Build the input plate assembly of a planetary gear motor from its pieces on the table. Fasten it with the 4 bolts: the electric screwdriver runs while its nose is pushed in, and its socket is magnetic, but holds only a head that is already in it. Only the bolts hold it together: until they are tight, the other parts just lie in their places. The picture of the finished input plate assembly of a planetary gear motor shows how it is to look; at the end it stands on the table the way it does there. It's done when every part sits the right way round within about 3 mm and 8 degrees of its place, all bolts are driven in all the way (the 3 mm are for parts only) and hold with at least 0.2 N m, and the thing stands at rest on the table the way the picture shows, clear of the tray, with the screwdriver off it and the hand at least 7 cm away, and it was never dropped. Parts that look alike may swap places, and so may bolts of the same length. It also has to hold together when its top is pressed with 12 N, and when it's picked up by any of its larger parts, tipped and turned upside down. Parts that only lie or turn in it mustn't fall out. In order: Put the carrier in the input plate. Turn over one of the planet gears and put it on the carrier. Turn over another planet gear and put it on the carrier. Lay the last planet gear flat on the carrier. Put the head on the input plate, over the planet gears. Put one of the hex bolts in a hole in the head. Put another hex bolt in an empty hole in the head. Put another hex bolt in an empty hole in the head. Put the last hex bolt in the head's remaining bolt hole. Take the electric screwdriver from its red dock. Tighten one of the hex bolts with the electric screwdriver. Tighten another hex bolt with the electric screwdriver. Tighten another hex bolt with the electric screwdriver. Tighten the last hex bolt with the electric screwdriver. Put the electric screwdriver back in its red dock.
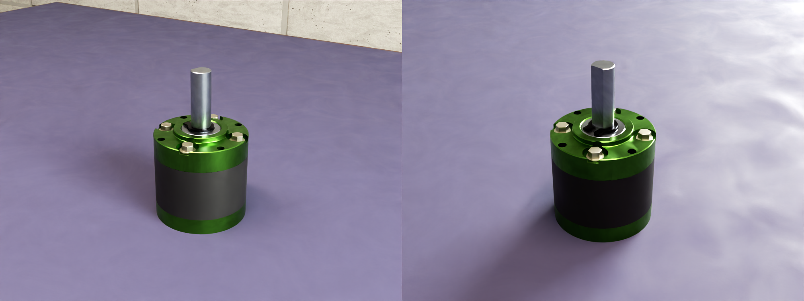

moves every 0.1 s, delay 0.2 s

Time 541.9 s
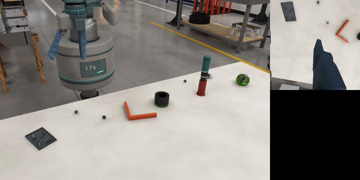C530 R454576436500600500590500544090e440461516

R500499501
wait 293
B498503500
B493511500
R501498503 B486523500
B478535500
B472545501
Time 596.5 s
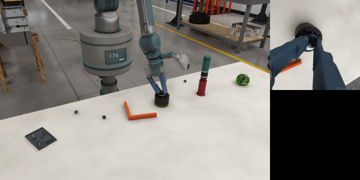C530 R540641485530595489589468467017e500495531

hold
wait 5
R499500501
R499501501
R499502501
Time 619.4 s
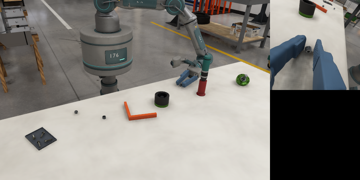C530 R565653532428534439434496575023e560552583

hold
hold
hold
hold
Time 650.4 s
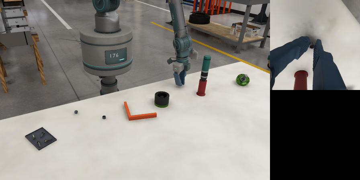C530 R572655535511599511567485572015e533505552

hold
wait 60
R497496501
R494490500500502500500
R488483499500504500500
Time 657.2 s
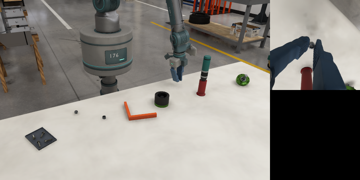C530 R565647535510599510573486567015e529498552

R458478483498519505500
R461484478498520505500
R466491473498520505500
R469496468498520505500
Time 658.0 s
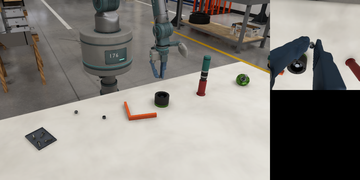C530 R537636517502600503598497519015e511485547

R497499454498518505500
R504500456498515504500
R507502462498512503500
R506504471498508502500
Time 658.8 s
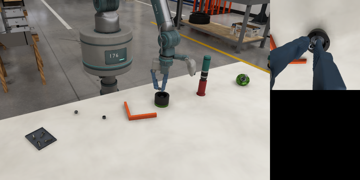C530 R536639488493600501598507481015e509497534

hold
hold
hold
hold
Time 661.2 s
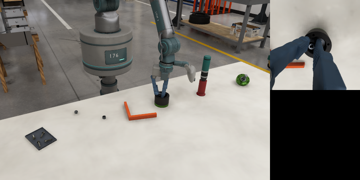C530 R536646487493600501598507482015e511503532

R498499501
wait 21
R498499501500500500515
R498499501500500500504
hold
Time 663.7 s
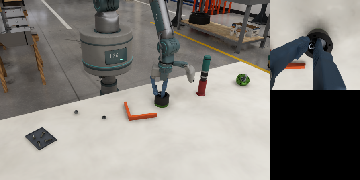C530 R536646487493600501598507482015e510503531

R498499501
R499498500
R500497500
hold
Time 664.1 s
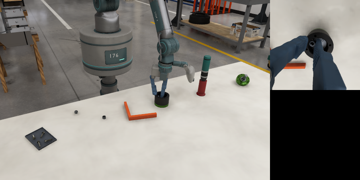C530 R535646487493600501598507481019e510503531

hold
R499499501
hold
hold
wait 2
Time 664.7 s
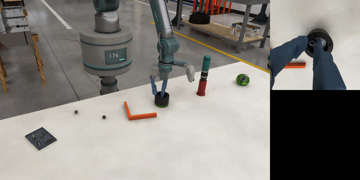C530 R535646487493600501598507482019e510502531

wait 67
R499496500
R498489500
R493484497500502499500
R482485491500506498500
R471490485499511497511
R462495481499515496500
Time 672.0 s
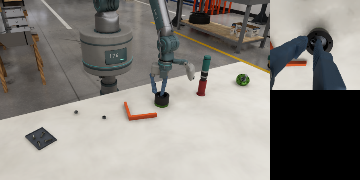C530 R534643487494600501598506481019e509500532

R459499479499517495500
R460502479498518495500
R462504481498518496500
R464504482497518496500
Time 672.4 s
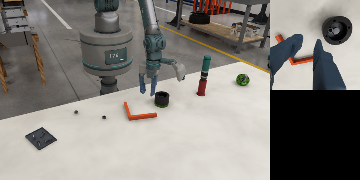C530 R521640480499600500593501462030e498497528

R465503482497518496500
R465503481497518496500
R465503481496518496500
R465505481496518496500
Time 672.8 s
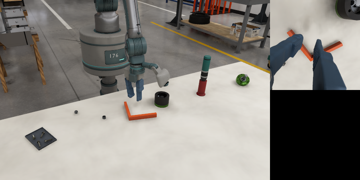C530 R505642472505600496580493440030e487498523

R464505481496518497500
R461506479495518497500
R460507480495517498500
R462508481495516498500
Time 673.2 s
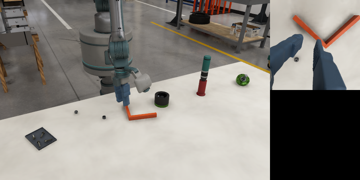C530 R491645464509599490561486422030e476499520

R467508483496513499500
R472508486497511499500
R479508489497507500500
R486508493498504500500
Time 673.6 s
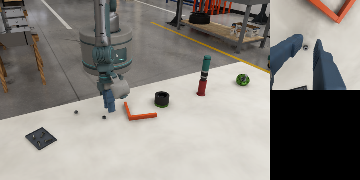C530 R475648456509598482542479411030e466503516

R493507497
R498503499
R500500501
hold
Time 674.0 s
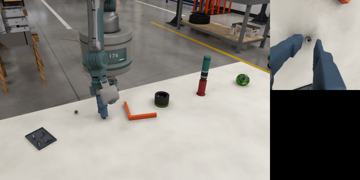C530 R468652452509597479535477409030e462507514

hold
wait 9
R502499503500500500490
R506501507
R509503509
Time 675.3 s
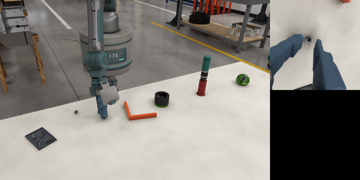C530 R468653452508597479535477409030e462507514

R508505507
R505506504
R502507502
R501506501
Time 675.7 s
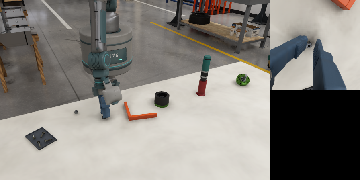C530 R471654454508597479535477409020e464507514

R500504501
R500502501
hold
hold
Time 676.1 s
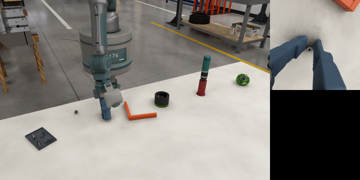C530 R472657454508597479535477409020e464510513

R500499502500501500491
hold
hold
hold
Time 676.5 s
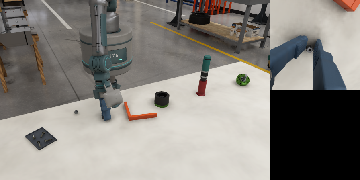C530 R471657454508597479535477409020e464510513

hold
hold
R501499501500500500494
R501499501500500500504
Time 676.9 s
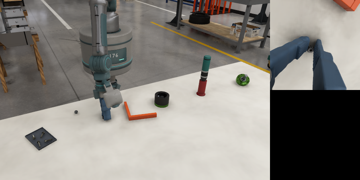C530 R471657454508597479534477409015e464510513

hold
R500498501
R500496501
R501494501
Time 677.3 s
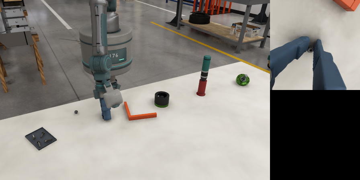C530 R472657454508597479534478409015e465510513

R501492502
R501490502
R500490502
hold
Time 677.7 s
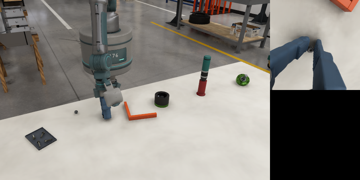C530 R472655454508597479534477409015e465509513

R500498502
hold
hold
hold
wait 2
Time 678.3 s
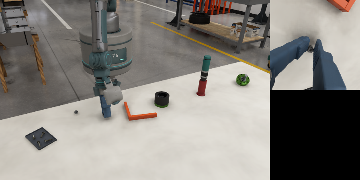C530 R472654455508597479534477409015e465507514

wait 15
R501495501
R502490501500500498500
R503486501502501493500
R504485500504502488500
R506486499505503484500
R508487498505503482500
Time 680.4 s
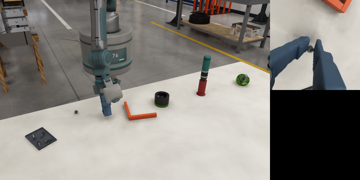C530 R472651455511597480533477408015e463505515

R509488498505503481500
R510490498506503481500
R510492496506503481500
R511494495506503481500
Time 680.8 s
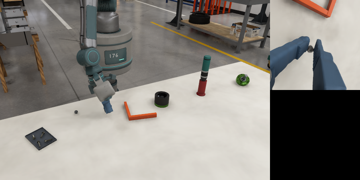C530 R475646453533593485524477406015e456506515

R511496496505503481500
R511497496505504482500
R510498496505504482500
R509500497505503482500
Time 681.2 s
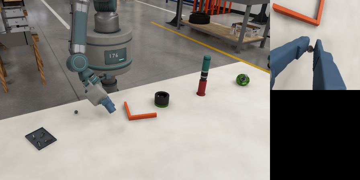C530 R479644451556583491514480403015e450512512

R508502498505503482500
R507504498505503482500
R507506498506504481500
R507508499506504481500
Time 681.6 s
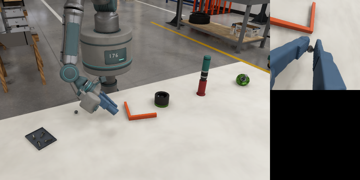C530 R483644449574567493504484401015e444523509

R507509499505504481500
R507510499505503482500
R505511500504503486500
R502510500
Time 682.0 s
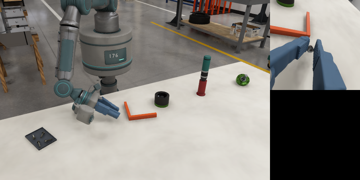C530 R486648448589546493496492400015e440540506

R501507501500501498500
R500505501
R500503502
R500501501500500500514
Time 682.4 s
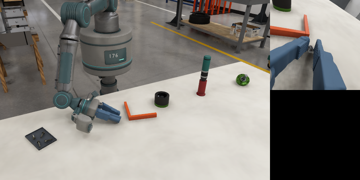C530 R487652447594534492493496400015e438552506

R500501501500500501508
hold
hold
hold
